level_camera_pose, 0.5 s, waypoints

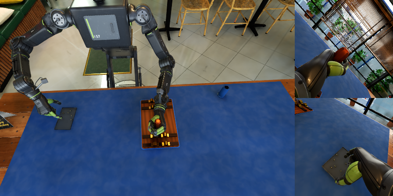R -543 765 405, 27 94 22, 30 13 -94, 53, tips 15 0 124, 15 93 125, 6 43 74, -10 41 66, -21 39 60. L -16 651 218, -75 -3 -67, -66 12 74, 0, tips 35 -64 102, 20 -38 68, 5 -36 68, -9 -32 64, -21 -30 62. Base. Camera 824, -2 85 53, 100 2 0
R364691351527594522530513406053t500500500i500500500m500500500r500500500l500500500 L496663305425497433434512574000t500500500i500500500m500500500r500500500l500500500 B500500500

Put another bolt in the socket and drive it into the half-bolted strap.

R359695354520596521531514406053l500500499 L496664305425496434434512574000t500498499i501491489m499490491r499488490l499489485
